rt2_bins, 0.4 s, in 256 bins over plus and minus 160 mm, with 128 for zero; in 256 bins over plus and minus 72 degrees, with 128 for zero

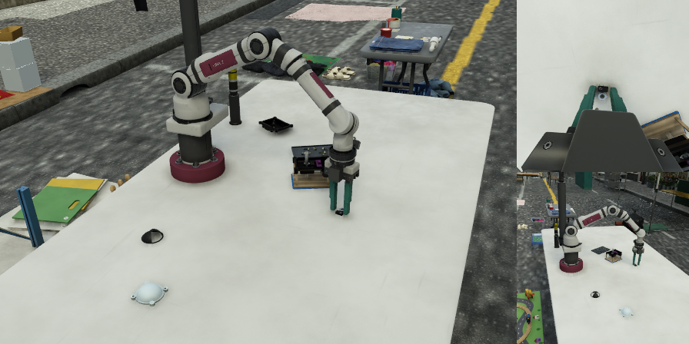R 485 -82 781, 0 0 -100, -98 21 0, 28. Camera 815 -1242 1535, -39 79 -47, 91 42 -4

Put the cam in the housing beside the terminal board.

0 128 129 121 128 128 129 167
